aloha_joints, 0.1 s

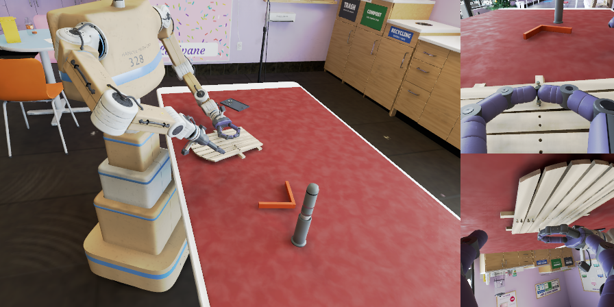R joints 70 40 -107 105 -14 -8 -9, 392 -58 107, 24 72 -65, -87 45 18, 110, tips 0 -64 146, 0 63 147. L joints 11 27 -50 81 2 11 117, 453 96 55, 72 -67 -20, -68 -73 1, 1, tips 0 9 131, 0 -8 131. Torso joints 532. Base. Camera 693 -1058 758, -18 81 -56, 97 25 6
[0.189, 0.478, -0.864, 1.409, 0.032, 0.190, 2.037, 0.01, 0.000, 0.009, 0.131, 0.000, -0.008, 0.131, 1.229, 0.691, -1.870, 1.827, -0.253, -0.134, -0.163, 0.87, 0.000, -0.064, 0.146, 0.000, 0.063, 0.147, 0.532, 0.000, 0.000, 0.000]

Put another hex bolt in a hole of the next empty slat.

[0.193, 0.452, -0.868, 1.345, 0.035, 0.235, 2.027, 0.00, 0.000, 0.005, 0.128, 0.000, -0.002, 0.126, 1.229, 0.691, -1.870, 1.826, -0.253, -0.133, -0.163, 0.87, 0.000, -0.064, 0.146, 0.000, 0.063, 0.147, 0.532, 0.000, 0.000, 0.000]
